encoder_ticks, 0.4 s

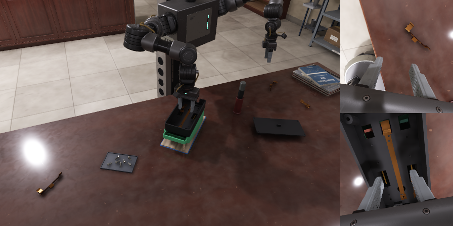R joints 118 56 -124 104 -76 13 19, 485 -438 142, -1 2 -100, -90 -43 0, 50. L joints 122 36 -125 120 -65 9 35, 484 274 163, 9 2 -100, 71 -70 5, 50. Torso joints 656. Base. Camera 1165 -1140 922, -58 51 -64, 66 75 0
3386,2686,639,3227,1183,2199,2265,50,3433,2456,626,3415,1309,2149,2450,50,656,0,0,2048

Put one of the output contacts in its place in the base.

3386,2687,639,3227,1183,2199,2265,50,3350,2406,636,3388,1319,2006,2832,50,656,0,0,2048
